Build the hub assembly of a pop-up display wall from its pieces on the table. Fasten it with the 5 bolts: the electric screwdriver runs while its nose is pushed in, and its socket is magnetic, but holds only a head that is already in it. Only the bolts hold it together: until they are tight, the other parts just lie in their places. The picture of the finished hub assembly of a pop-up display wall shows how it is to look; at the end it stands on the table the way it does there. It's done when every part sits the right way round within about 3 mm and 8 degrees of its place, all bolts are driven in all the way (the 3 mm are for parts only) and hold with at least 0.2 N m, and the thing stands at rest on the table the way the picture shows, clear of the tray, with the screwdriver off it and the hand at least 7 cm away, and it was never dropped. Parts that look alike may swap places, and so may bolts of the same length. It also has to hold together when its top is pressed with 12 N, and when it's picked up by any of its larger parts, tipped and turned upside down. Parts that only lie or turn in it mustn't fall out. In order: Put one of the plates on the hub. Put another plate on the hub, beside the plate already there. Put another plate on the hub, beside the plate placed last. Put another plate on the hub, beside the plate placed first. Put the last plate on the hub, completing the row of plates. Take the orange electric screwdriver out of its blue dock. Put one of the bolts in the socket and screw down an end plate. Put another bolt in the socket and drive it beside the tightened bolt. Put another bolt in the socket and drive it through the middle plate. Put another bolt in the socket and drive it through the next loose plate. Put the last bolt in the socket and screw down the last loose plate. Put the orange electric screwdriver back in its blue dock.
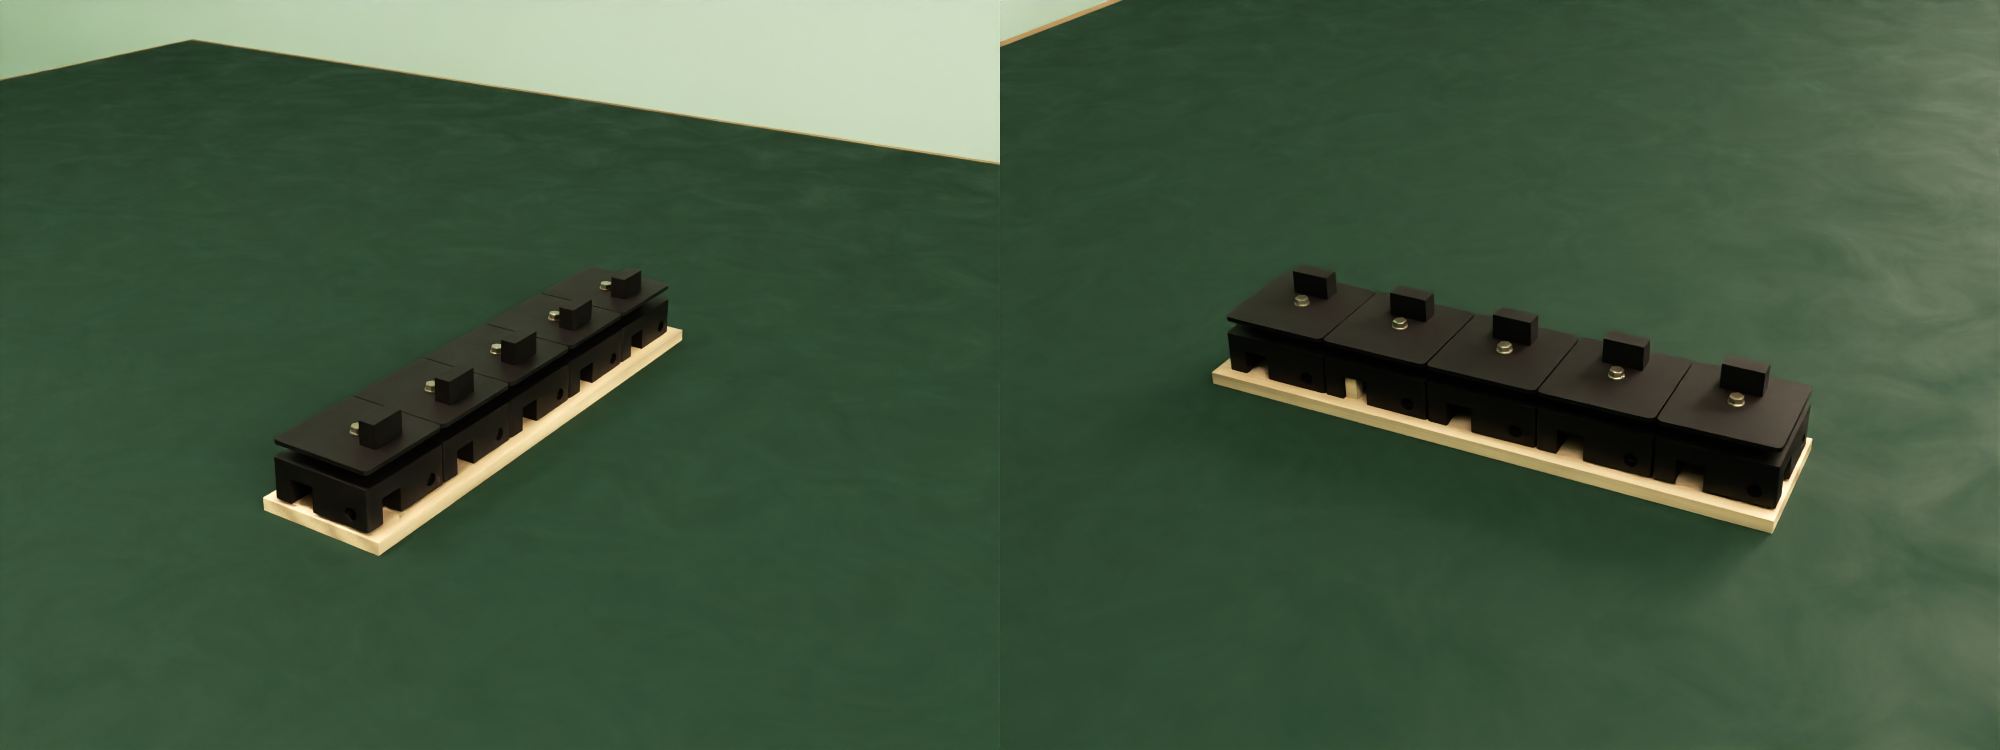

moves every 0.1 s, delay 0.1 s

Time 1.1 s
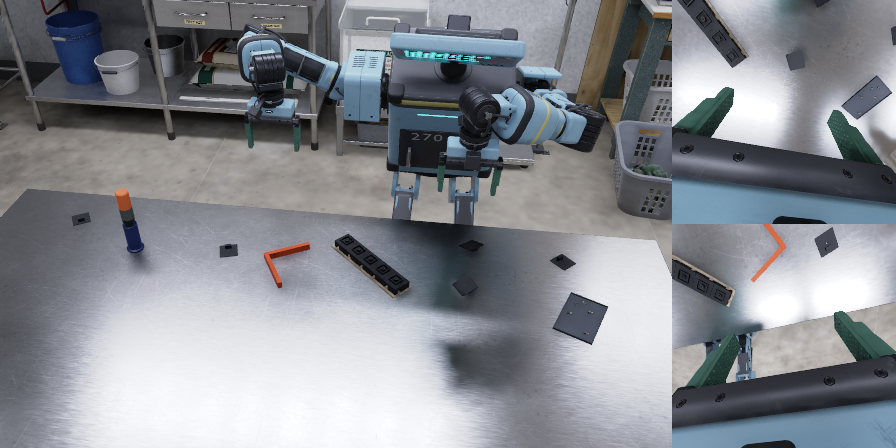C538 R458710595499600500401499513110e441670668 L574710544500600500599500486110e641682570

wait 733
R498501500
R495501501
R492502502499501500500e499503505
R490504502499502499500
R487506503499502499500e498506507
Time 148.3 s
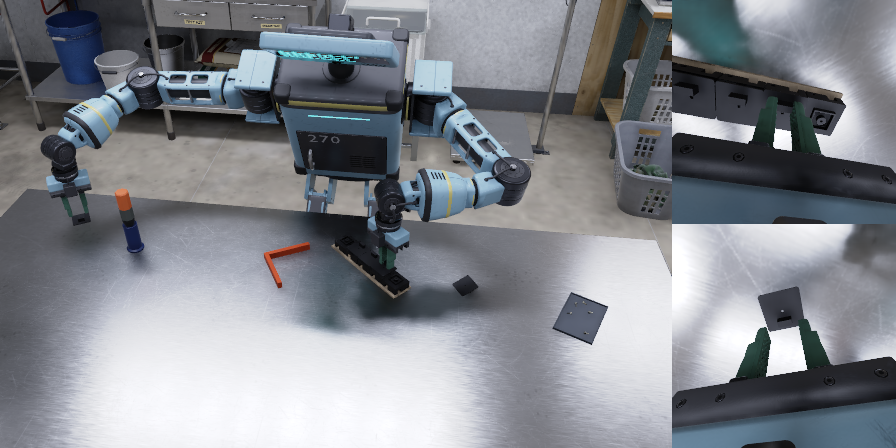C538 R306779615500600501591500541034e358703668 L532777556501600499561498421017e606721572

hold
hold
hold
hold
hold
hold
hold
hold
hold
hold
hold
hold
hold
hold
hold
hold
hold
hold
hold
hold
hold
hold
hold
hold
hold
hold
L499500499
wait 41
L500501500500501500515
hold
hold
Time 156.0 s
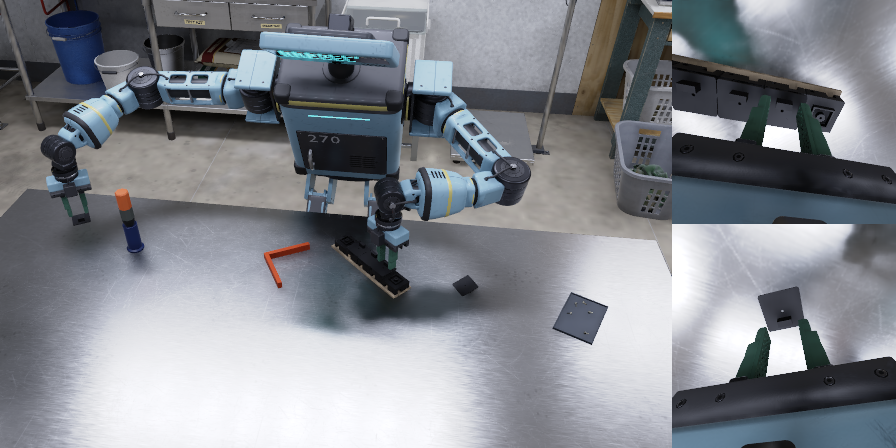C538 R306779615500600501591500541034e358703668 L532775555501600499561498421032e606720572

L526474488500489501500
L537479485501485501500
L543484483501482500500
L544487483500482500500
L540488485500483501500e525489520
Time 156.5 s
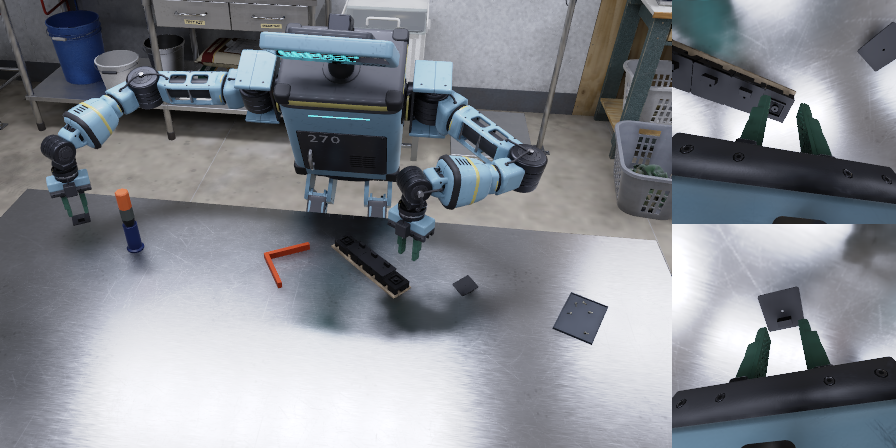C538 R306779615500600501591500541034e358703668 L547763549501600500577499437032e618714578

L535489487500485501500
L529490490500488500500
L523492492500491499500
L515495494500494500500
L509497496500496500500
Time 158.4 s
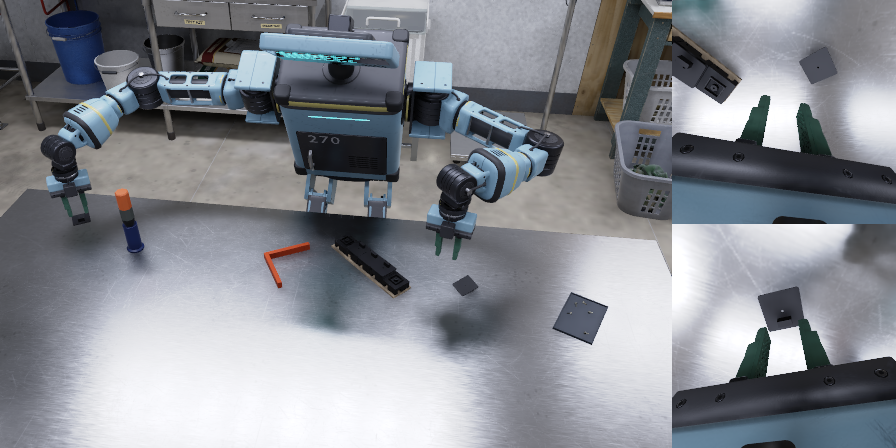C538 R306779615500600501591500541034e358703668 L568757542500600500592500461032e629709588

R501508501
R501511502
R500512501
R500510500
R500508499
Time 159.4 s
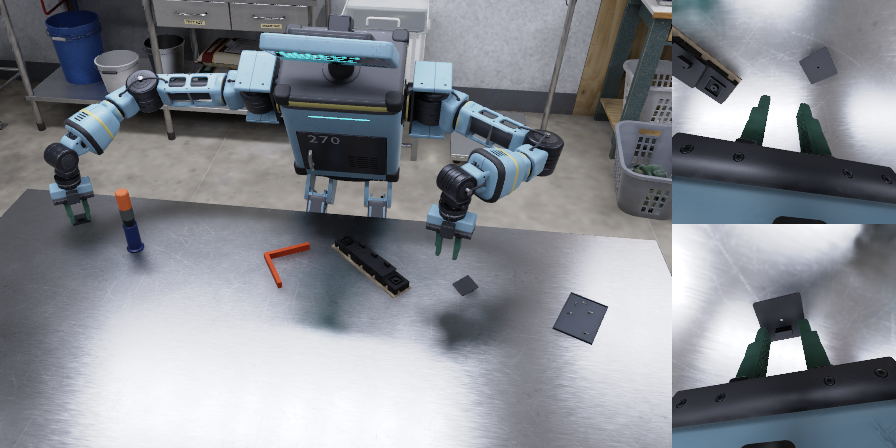C538 R306785615500600501591500541029e358705667 L568757542500600500592500461032e629709588

hold
hold
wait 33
R500499500
R500495501
R500488501
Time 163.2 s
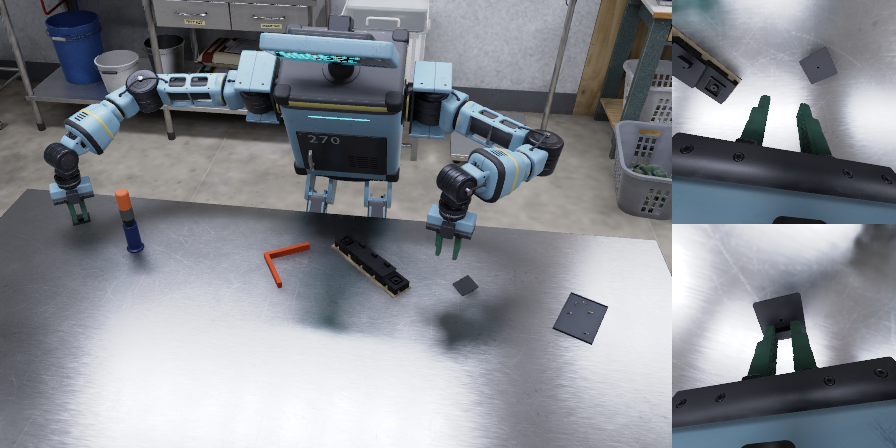C538 R306785615500600501591499541017e358705667 L568757541500600500592500461032e629709588

R501475498
R504464494500499500500
R510459486500497500500
R517460477500495500500
R521464469500493500500
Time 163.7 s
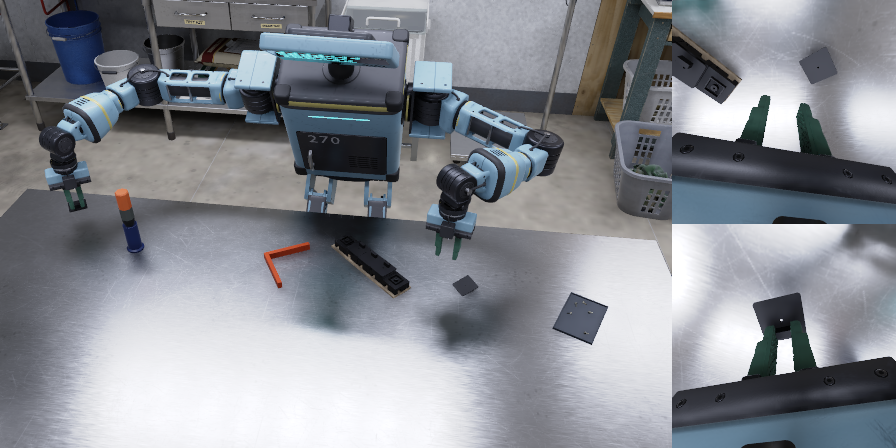C538 R310768611500600500590500544017e358701670 L568757542500600500592500461032e629709588

R524470465500492500500
R527476463500492499500
R528479462500492499500
R528479462500492500500
R528478461500492500500
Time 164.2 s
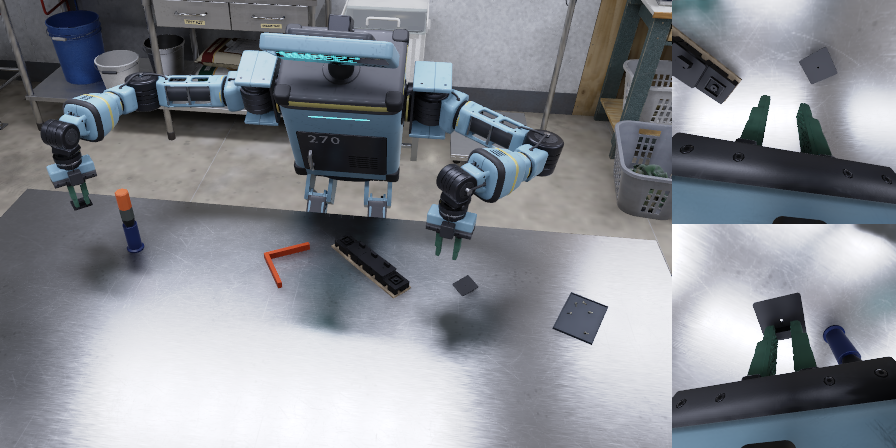C538 R325752590500600500581500558017e357704659 L568757542500600500592500461032e629709588

R528477462500492500500e502501469
R528477462500491500500
R527478462500491500500
R528479461500491500500e506499463
R530479461500491500500
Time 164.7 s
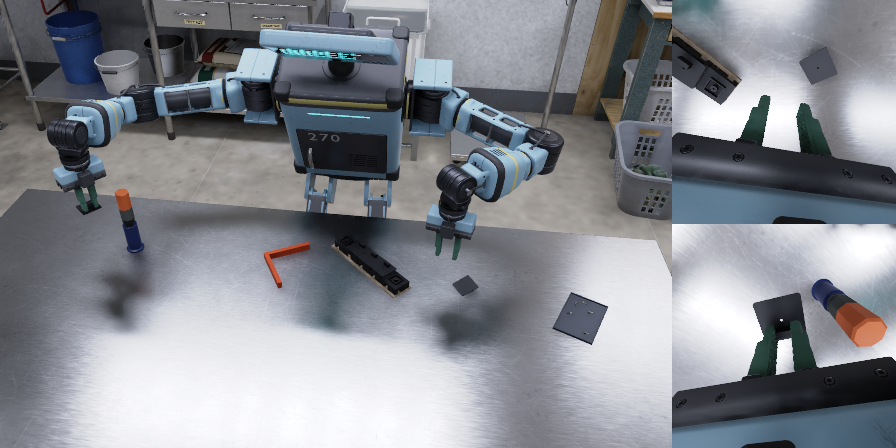C538 R339741571500600500572499569017e359704645 L568757542500600500592500461032e629708588

R532479462500491500500
R535482466499490500500
R538487471500489500500
R543489478500488500500
R547492485500488500500e506495487
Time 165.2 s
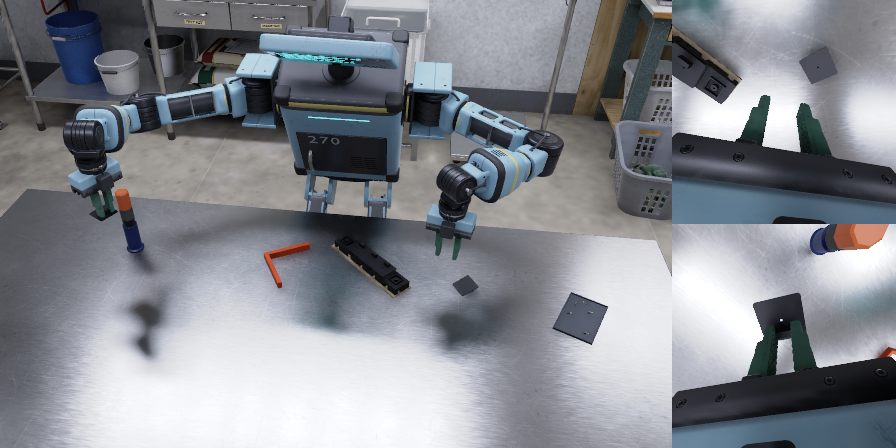C538 R358732552500600500557500582017e364702626 L568757541500600500592500461032e629710588

R550499494500487500500e502494496 Le500497501
R551505502500487500500
R551509508500487499500
R551514513500488499500
R550512514500488499500
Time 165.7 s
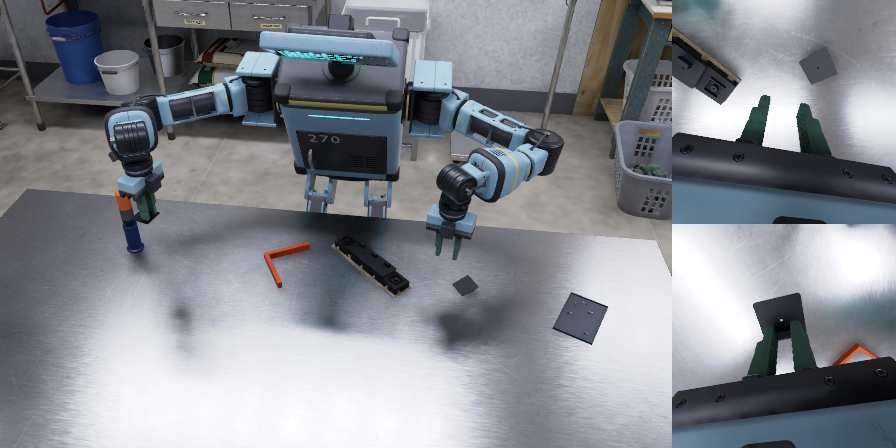C538 R386733552499600500536500593017e366702623 L568757542500600500592500461032e629709588

R549512514500488499500e502504497
R549512514500488500500
R550513515501488500500
R551513516501488499500
R550512515500489499500e509504484
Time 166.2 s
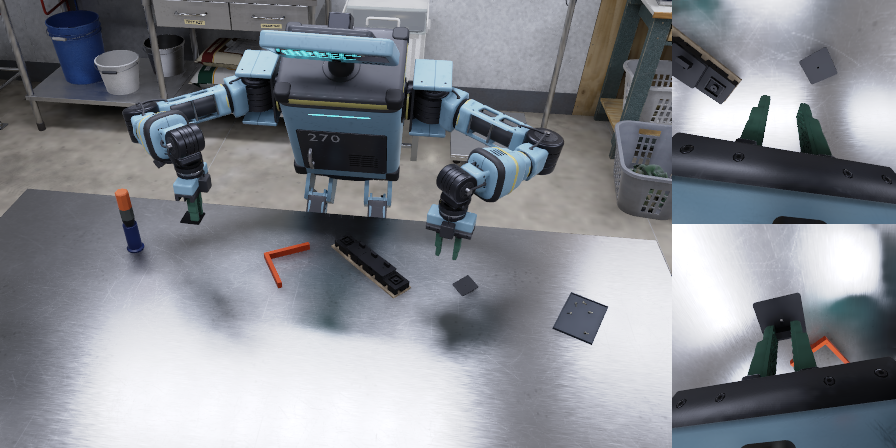C538 R413740560499600500514500599017e368705620 L568757542500600500592500461032e629708588

R549512513500489500500
R548512511500488500500
R548512512500488499500
R548513513500488499500
R548513514500488500500
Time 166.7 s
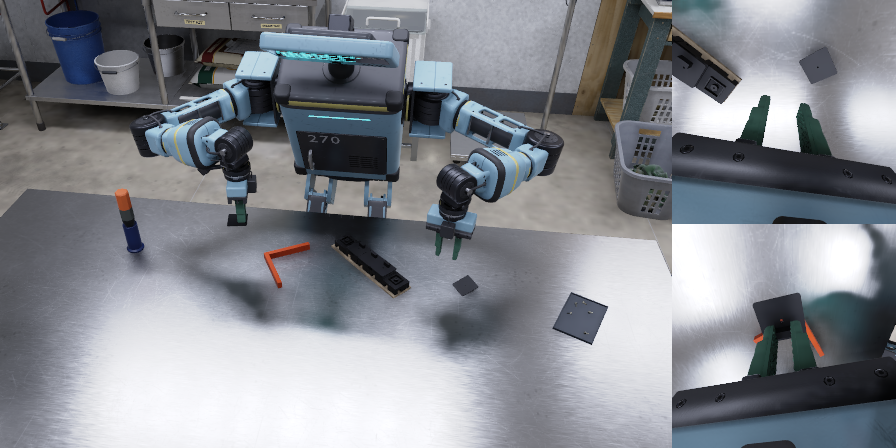C538 R440747567500600500492500600017e375709609 L568757541500600500592500461032e629709588

R549514514500488500500
R549514514500488500500e530507473
R548513515500488500500
R547511514500488500500
R547511514501488500500
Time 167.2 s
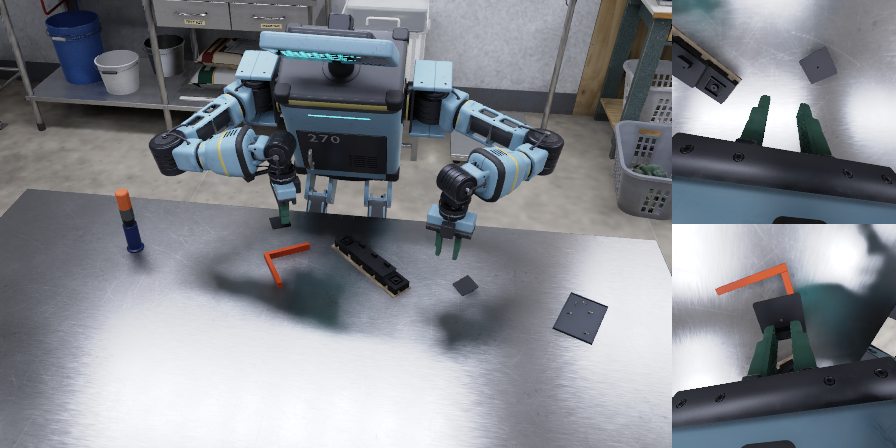C538 R466754575499600499469500595017e391714595 L568757541500600500592500461032e629709588

R547513513500488500500
R547515512500489499500e541508481
R547516513500489499500
R546515514500488500500
R543515512500489500500
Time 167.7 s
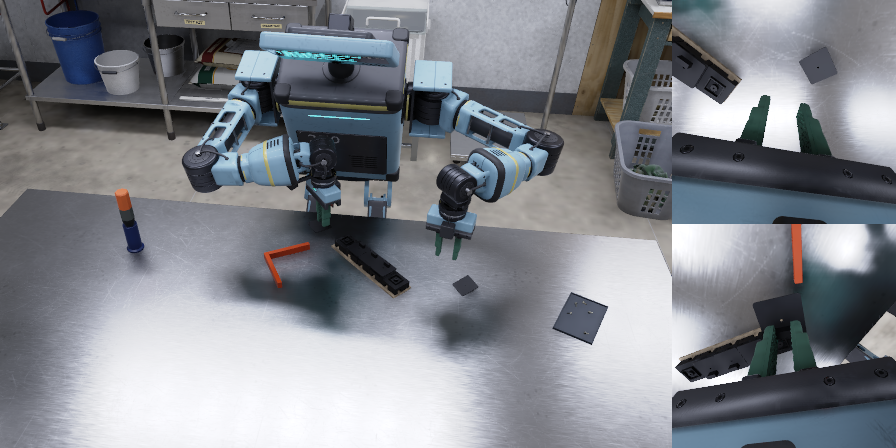C538 R495763584499600500447500585017e418720582 L568757541500600500592500461032e629709588

R538516510500491499500
R528518507500494499500
R517519504499496500500
R508515502
R502511500500499500500
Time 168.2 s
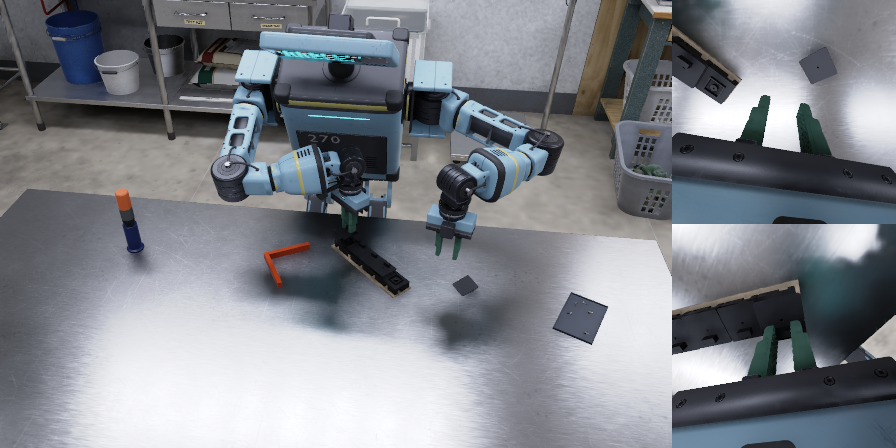C538 R508772587499600499438500578017e431724580 L568757541500600500592500461032e629709588

hold
hold
R500500500
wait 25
R500501500
R500502501501500499500
R500503501
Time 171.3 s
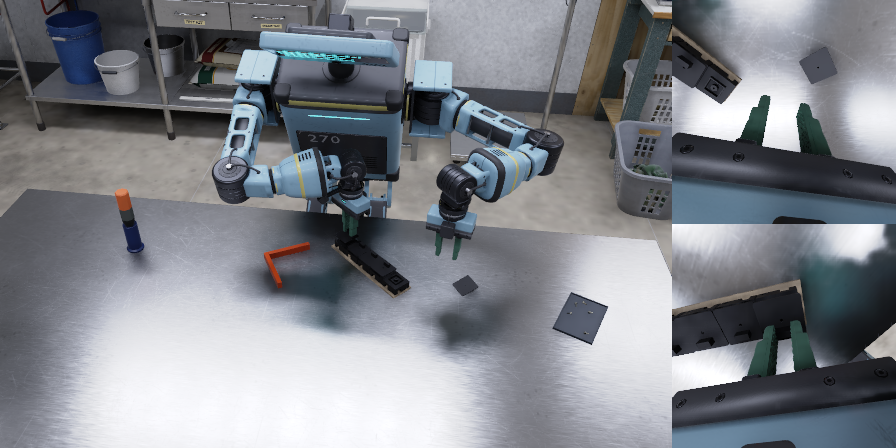C538 R508774587500600500438500578017e431726581 L568757542500600500592500461032e629709588

R501504501e499499500
R501505500
R500505500500501499500
R500504500
R500502500500500500500
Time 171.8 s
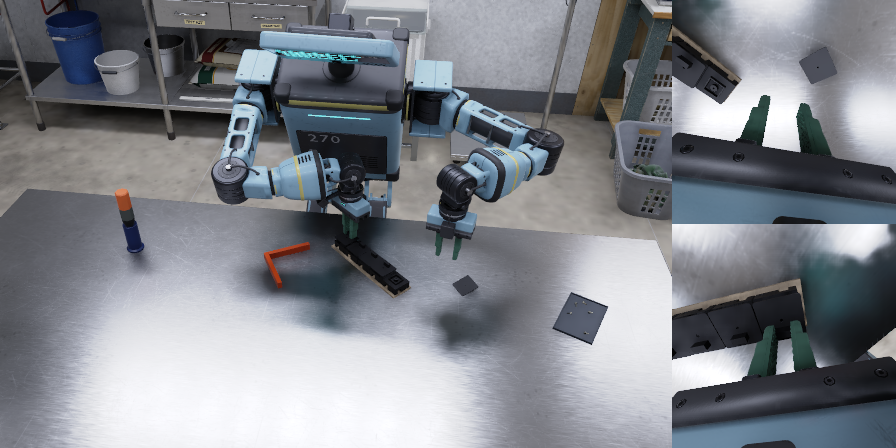C538 R508776587501600500438500579017e430727581 L568757541500600500592500461032e629709588

R500501500
R500502500
hold
R500501500
R500501500
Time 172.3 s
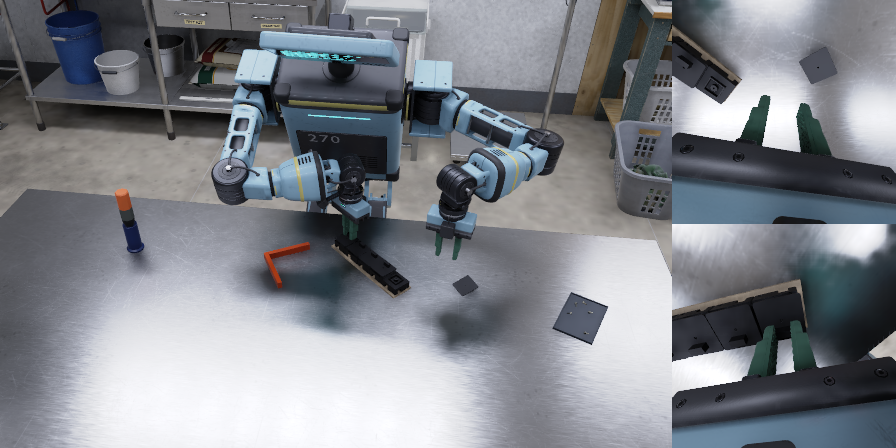C538 R508777587500600500438500578017e430727581 L568757541500600500592500461032e629709588

R500502500
R500500500
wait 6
R500500499
hold
R500501498
hold
R501502499
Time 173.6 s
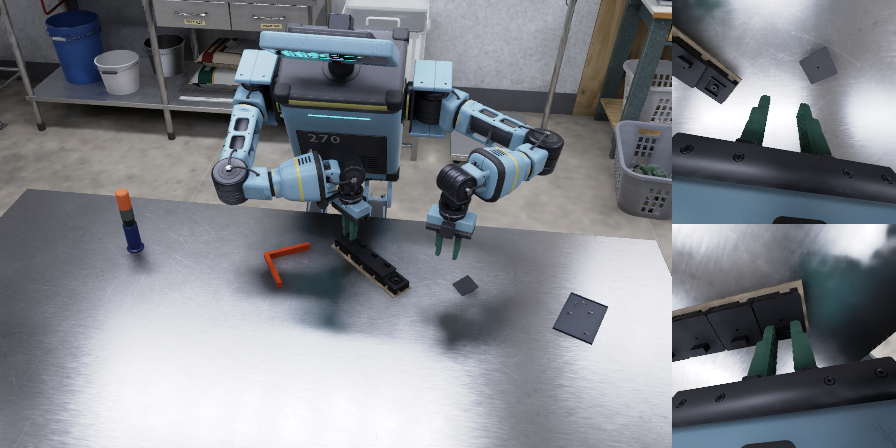C538 R508777587500600500438500579017e430727581 L568757542500600500592500461032e629709588

hold
hold
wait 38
R500502500500500500515
hold
hold
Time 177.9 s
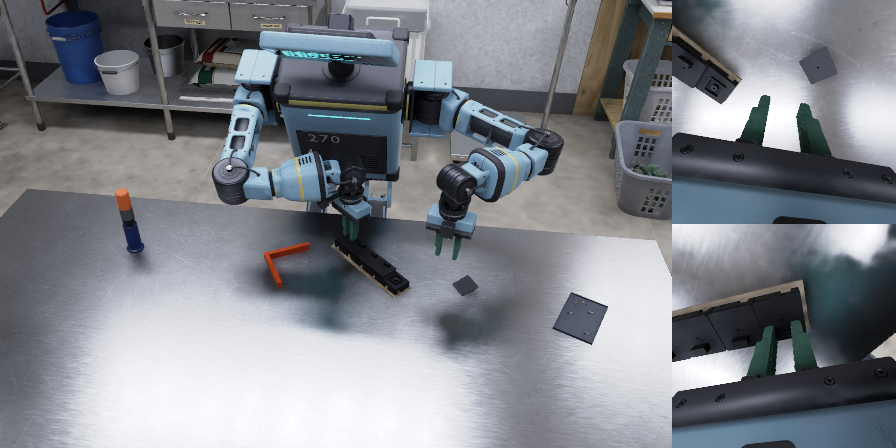C538 R508778586500600500438500579025e431727581 L568757542500600500592500461032e629709588

hold
R500499500
R500494501
R500487501
R500480501
R500475501
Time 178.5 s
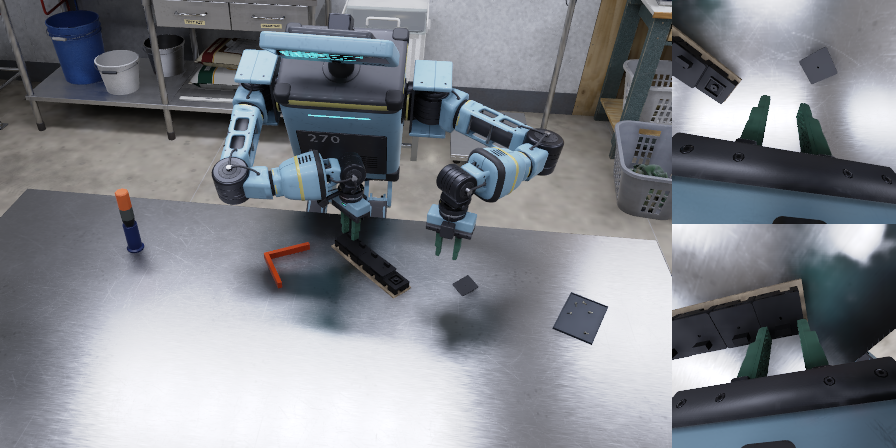C538 R508775587500600500438500579032e431726581 L568757541500600500592500461032e629709588

R500480500
R501488500
R501495500
hold
hold
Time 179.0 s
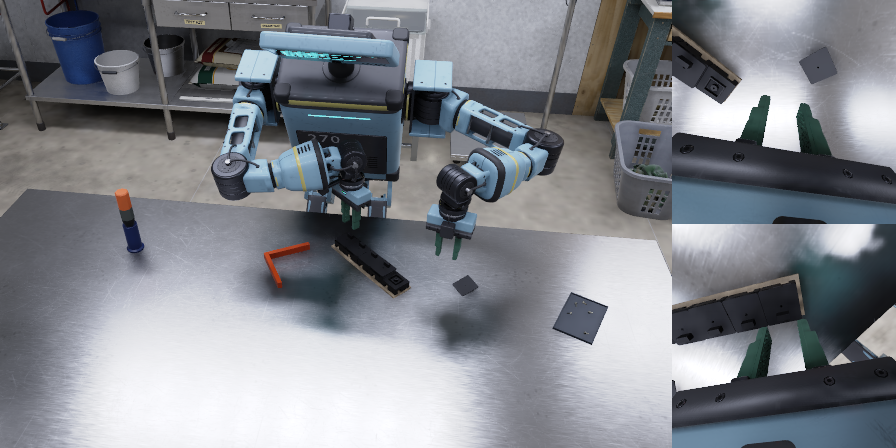C538 R509766587500600500438500579032e432722580 L568757541500600500592500461032e629709588

R500500500
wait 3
B500502500
B500506500
B500513500
B500520500
B500526499
